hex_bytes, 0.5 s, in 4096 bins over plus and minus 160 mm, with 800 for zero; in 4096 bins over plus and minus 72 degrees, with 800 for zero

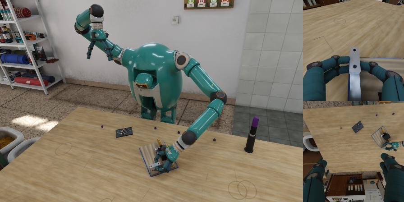R -322 364 1085, -10 96 -24, 92 0 -38, 126, tips 0 -75 146, 12 74 147, -12 74 147. L -49 856 717, -76 62 -21, -28 -2 96, 16, tips 0 19 130, 12 -14 131, -12 -14 130. Base. Camera 906, -5 53 85, 100 9 0

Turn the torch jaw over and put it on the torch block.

8008008008008008000008008008008008008008008008007EA800814800800800FDB800800800800800800800800800800800800
